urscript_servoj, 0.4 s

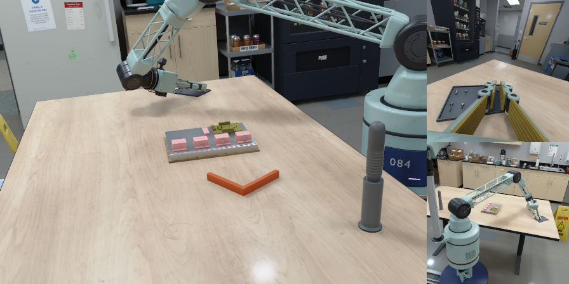R joints 86 70 67 -55 94 -37, -189 -836 28, -85 41 -34, 43 90 0, 11. Torso joints 5. Base. Camera 1488 57 550, -83 -42 -38, -43 90 -6
servoj([1.4991, 1.2155, 1.1781, -0.9589, 1.6459, -0.6406])
rq_move(239)
set_torso([0.005])
set_base([0.000, 0.000, 0.0000])

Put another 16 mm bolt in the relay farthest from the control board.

servoj([1.5010, 1.2201, 1.1695, -0.9628, 1.6441, -0.6430])
